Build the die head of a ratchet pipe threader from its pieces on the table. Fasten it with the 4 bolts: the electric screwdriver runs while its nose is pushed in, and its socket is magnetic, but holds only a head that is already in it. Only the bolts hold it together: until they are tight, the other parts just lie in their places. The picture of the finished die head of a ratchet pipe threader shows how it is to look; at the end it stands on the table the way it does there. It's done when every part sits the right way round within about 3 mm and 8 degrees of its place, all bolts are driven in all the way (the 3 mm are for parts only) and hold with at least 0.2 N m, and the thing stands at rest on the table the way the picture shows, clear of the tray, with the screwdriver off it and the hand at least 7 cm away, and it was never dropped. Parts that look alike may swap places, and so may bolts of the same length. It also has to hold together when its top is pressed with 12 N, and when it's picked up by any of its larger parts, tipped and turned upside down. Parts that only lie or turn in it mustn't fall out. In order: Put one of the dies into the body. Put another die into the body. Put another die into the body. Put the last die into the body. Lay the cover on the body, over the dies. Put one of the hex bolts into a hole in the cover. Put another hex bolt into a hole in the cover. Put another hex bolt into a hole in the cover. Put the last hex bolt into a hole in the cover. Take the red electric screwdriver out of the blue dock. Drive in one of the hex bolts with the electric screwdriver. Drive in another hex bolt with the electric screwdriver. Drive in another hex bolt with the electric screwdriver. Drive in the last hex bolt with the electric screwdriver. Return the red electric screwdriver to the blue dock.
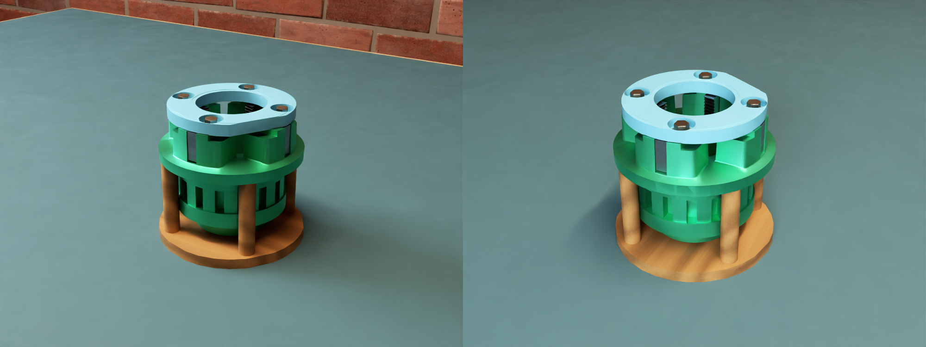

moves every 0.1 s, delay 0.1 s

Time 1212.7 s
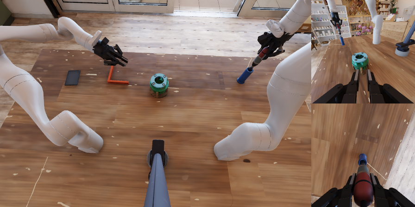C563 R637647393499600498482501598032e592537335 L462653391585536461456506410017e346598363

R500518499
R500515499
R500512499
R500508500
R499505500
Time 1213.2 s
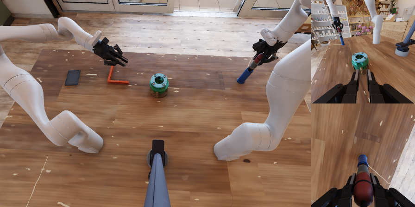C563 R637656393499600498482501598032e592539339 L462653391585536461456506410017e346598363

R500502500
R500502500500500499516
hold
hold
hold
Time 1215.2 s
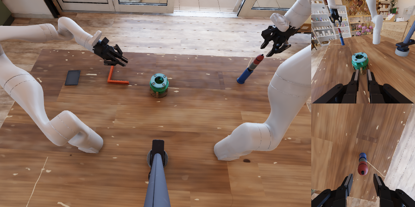C563 R637638393500600498482502598048e591535332 L462653391585536461456506410017e346598363

hold
hold
hold
hold
hold
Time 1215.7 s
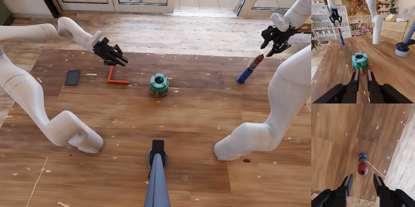C563 R637638393500600498482502598048e591535333 L462653391585536461456506410017e346598363

done
